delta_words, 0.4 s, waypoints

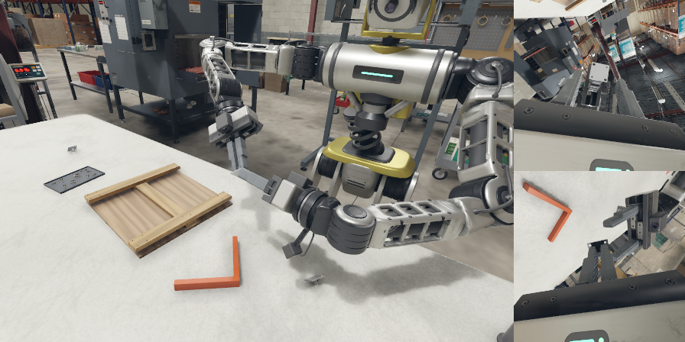R -26 266 501, 20 57 -80, 81 -55 -20, 7. L 5 273 462, -72 1 69, -55 -61 -57, 53. Base. Camera 481, 2 48 88, 100 -4 0

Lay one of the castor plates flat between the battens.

R left 34 down 19 away 38 tipaway 12 cw 6 tipright 5 close 7 L right 19 near 18 tipaway 0 B500500500
